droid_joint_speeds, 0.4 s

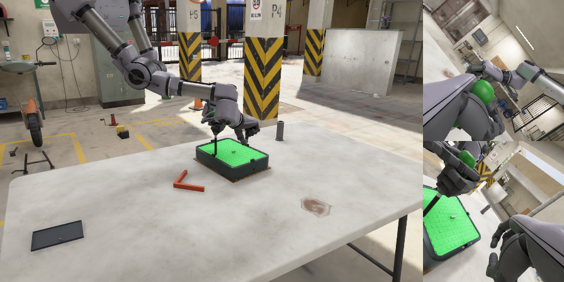R joints 32 -6 49 48 -59 -90, 614 -54 197, 27 22 -94, 28 92 29, 1, tips 15 35 108, 22 58 110, 5 44 74, -11 41 66, -27 38 60. L joints 14 -1 59 95 -73 -19, 450 -11 254, -33 -94 1, -94 33 -1, 0, tips 15 -21 123, 19 -28 114, 5 -43 76, -11 -39 74, -26 -36 72. Torso joints 685. Base. Camera 678 -1185 641, -17 92 -37, 98 18 -1

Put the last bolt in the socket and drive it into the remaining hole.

[-0.08, 0.01, 0.11, -0.02, -0.01, 0.04, 0.99, 0.000, 0.000, 0.000, 0.000, 0.000, 0.000, 0.000, 0.000, 0.000, 0.000, 0.000, 0.000, 0.000, 0.000, 0.000, -0.04, 0.00, 0.10, -0.01, 0.00, 0.05, 1.00, 0.000, 0.000, 0.000, 0.000, 0.000, 0.000, 0.000, 0.000, 0.000, 0.000, 0.000, 0.000, 0.000, 0.000, 0.000, 0.000, 0.000, 0.000, 0.000]
